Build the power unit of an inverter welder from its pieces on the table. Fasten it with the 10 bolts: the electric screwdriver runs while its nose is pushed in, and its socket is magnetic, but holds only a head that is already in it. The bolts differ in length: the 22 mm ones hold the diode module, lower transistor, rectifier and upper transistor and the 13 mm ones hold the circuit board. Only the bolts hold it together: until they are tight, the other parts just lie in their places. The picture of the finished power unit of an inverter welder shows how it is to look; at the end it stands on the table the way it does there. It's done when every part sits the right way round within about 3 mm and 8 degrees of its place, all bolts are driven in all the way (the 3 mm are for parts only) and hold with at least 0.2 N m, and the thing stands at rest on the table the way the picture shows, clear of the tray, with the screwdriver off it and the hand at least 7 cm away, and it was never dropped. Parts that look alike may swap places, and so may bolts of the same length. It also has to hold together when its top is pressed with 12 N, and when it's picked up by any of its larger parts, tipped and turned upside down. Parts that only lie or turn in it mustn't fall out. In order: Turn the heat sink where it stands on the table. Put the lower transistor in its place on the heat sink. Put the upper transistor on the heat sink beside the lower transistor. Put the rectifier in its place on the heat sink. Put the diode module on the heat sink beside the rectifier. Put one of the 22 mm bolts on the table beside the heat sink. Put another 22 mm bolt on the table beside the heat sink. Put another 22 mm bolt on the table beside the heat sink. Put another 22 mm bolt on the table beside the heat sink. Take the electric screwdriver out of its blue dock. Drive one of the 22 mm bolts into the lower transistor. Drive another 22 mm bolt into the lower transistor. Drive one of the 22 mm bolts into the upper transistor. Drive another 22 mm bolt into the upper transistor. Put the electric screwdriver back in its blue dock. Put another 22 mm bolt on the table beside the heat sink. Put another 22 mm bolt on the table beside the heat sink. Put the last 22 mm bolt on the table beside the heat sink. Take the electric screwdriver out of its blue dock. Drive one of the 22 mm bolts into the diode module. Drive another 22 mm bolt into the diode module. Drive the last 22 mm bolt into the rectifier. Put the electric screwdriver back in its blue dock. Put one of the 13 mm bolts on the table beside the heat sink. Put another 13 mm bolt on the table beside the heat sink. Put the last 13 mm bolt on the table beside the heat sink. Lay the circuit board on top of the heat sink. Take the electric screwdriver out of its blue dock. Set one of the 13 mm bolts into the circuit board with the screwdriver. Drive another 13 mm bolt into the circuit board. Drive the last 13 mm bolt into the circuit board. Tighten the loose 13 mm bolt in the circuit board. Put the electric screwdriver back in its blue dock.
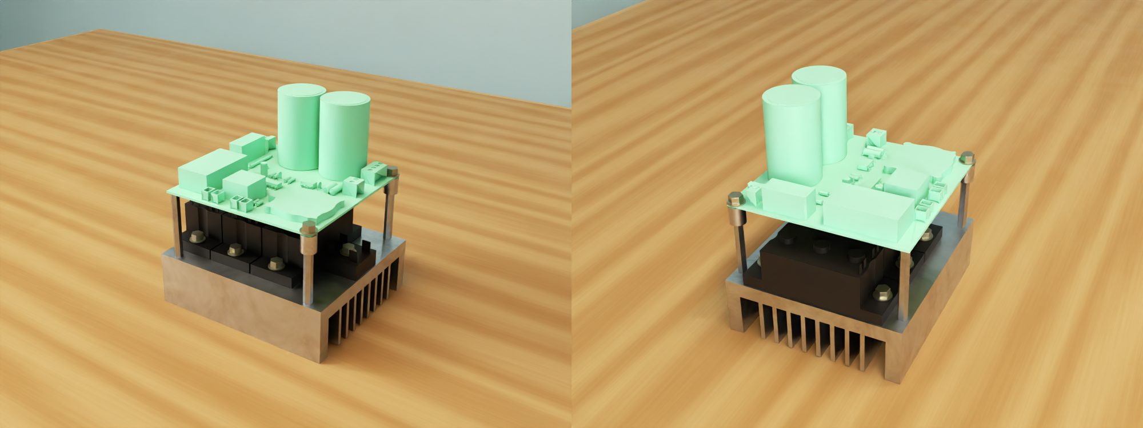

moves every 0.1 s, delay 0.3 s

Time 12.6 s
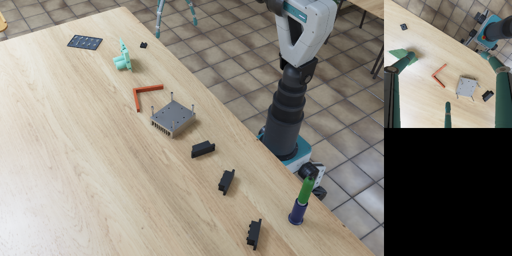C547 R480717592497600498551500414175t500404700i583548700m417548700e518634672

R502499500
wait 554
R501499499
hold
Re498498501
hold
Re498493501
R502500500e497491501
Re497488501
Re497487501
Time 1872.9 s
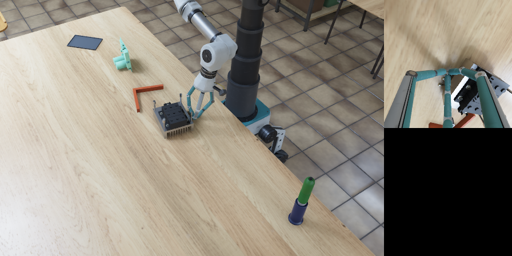C547 R506786533478597496409477466006t500488699i508503698m493503698e488690620

Rm502498499
hold
hold
Ri497497499
R501500500500501500500
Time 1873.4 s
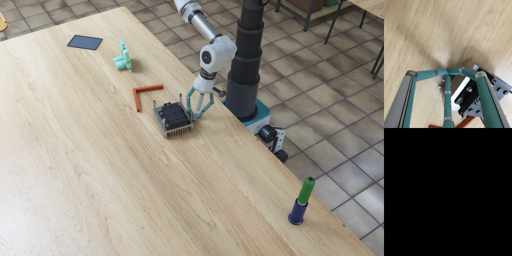C547 R506787533478597496409477465006t500489699i508504698m493503698e488691620

hold
Rt500502499i499498499m501499499
Rt500501500i500499500m501500500
Rt500499500i501500500m499500500
R501499500t500498500i501501500m498500500
Rt500497500i502501500m498501500
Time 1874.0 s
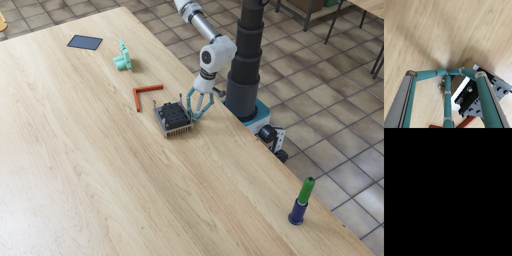C547 R506787533478597496409478466006t500489699i508504699m493504698e489691620

Rt500496501i503501500m497501500
Rt500493501i506503500m495503500
Rt500492501i505503500m495503500
Rt500491501i504503501m496503501
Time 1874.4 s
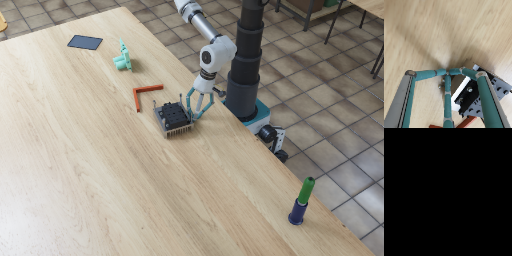C547 R506787533478597496409478466009t500488698i509505699m491505698e489691620

hold
Rt500493502
hold
R502501500t500494502
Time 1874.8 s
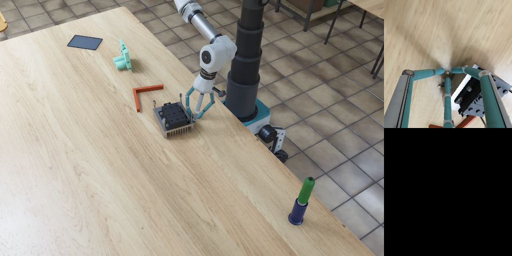C547 R506787533478597496409477466022t500482698i515508699m485508699e488691620

Rt500494502
hold
hold
hold
Rt500493502
hold
hold
hold
hold
Rt500493503
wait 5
Rt500492501
hold
hold
hold
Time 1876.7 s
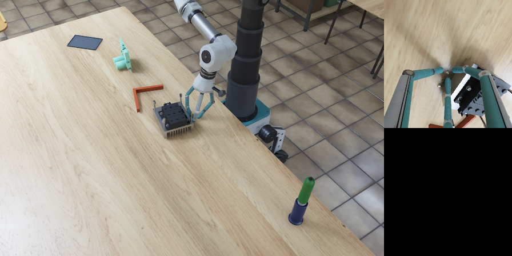C547 R505787533478597496409478466024t500481700i516509700m485509699e488691620

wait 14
Rt500493502
hold
hold
hold
hold
hold
hold
hold
hold
hold
hold
hold
Rt500492503
hold
hold
Rt500492502
hold
R502502500
R503500501
R503495501t500492501e496496499
R504488501
R503478501t500496500
R503466501t500505499
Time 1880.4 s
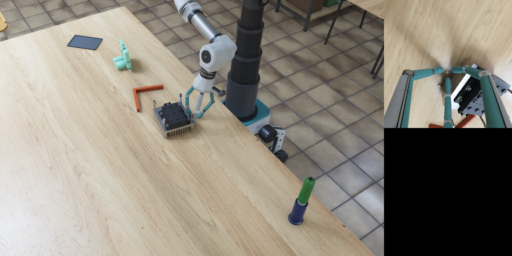C547 R506786533478597496409478466025t500479701i516509700m485509699e488691620

R502457503t500508498i496498499m504498499
R500451504t500512496i490495496m510495496e481481501
R494450508501500499500t500508497i492496497m508496497
R487454514501499498500t500501500i500500499m499500500
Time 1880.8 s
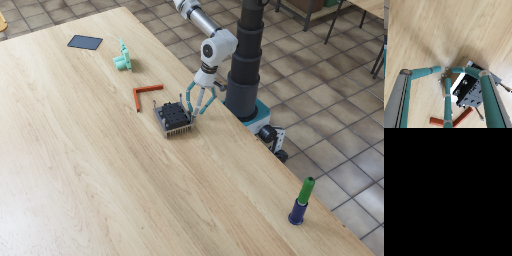C547 R507779533478597495409477466027t500476700i516509700m485509699e486688620

R478463524502499497500t500492502i511506503m489506503
R470473532502499497500t500491502i513507503m487507503e464488530
R463482539503500496500t500495501i508505502
R459488544503500496500t500494500i507504500m492505500
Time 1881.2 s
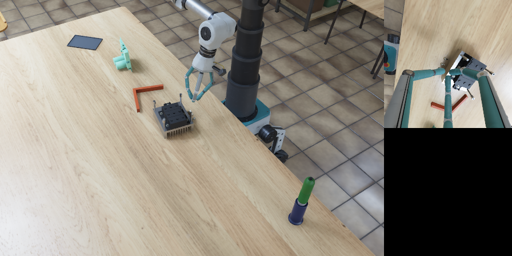C547 R504763536479598496408479466013t500484698i510506697m490506697e478682622

R457491546503500495500m496503500e464492549
R456493547503499495500t500492500i507504500m493504500
R455493546503499495500t500497500i503502500m497502500
R456493546503499495500t500493500i507504500m493504500
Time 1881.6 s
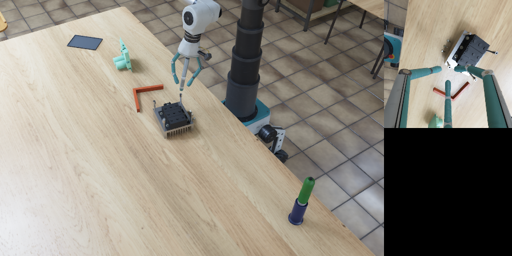C547 R492757549483599498408484465039t500474699i522513699m477513699e466679634

R456493545503500495500t500496500i504502500m496502500e475487552
R455492545502500495500t500492500i507504500m493504500
R455493546503500495500t500496500i503502500m497502500
R455493547503499495500t500493500i506504500m494504500
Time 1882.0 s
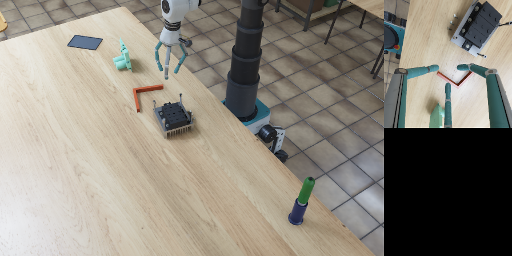C547 R477755566490599500407490463055t500466699i529517699m471517699e455677652

R455493547503499495500t500496500i504502500m496502500e486484550
R455492546502499495500t500495500i505503500m495503500
R455491546502500495500
R455491547503500495500m498501500
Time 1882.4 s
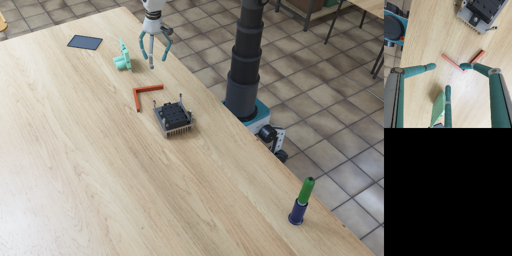C547 R462753582495600503407497463070t500458699i535521699m465521699e449672669

R456492546503500496500
R457493545503499496500e497483537
R462493541502499496500
R467493535502499496500
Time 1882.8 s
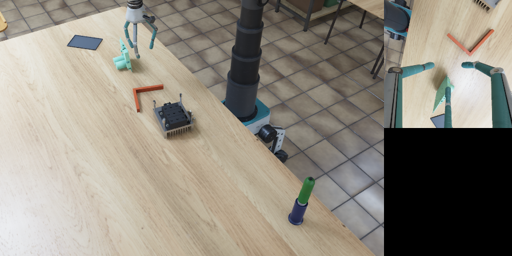C547 R447751598501600505407503462077t500455699i539522699m461523699e446667685

R475495526
R484496518
R491498510501500499500
hold
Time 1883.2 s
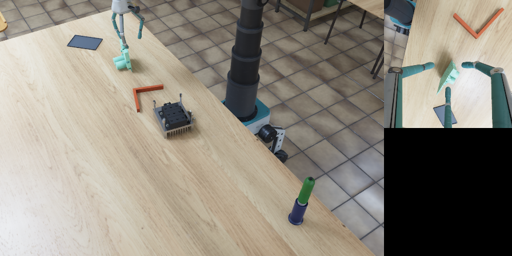C547 R435749612506600507408509461077t500455699i539522699m461523699e445662697

hold
hold
hold
hold
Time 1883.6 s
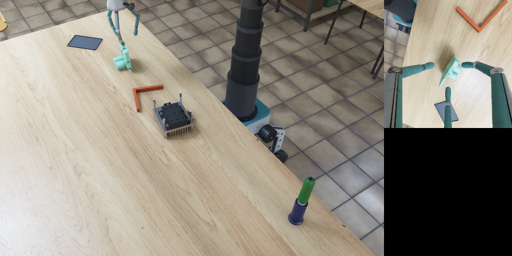C547 R431748615508599508408510461077t500455699i539522699m461523699e445661700

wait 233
R501502500
R499508499
R498517498
R497526498
R500529499499500501500
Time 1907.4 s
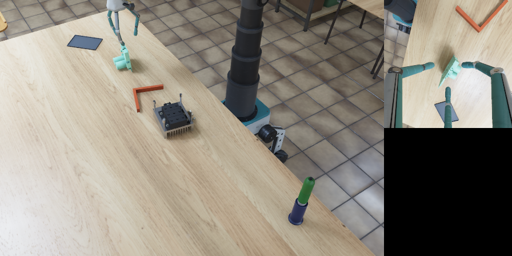C547 R431749615508599508408510461077t500455699i539522699m461523699e445661699

R504529501
R508523503
R509518504
R508512503
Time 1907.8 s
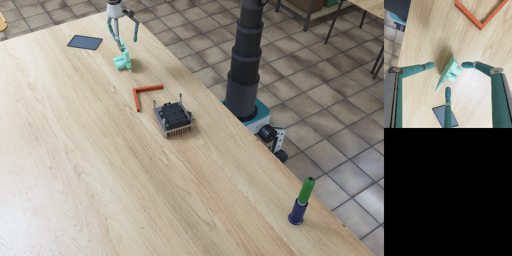C547 R430758615508599508408510462077t500455699i539523699m461523699e446664698

R506507502
hold
hold
hold
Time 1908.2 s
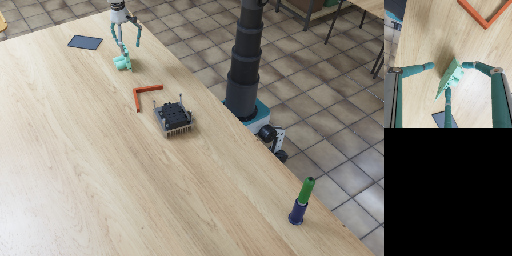C547 R433764616507599507408510461077t500455699i539523699m461523699e447668699

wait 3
Rt500501500i498499500m502499500
Ri499500500m500499500
hold
Rt500505499i494496499m506496499
Rt500509499i490494499m511494499
Rt500511499i486492498m514492498
Rt500499501i499500501m500500501
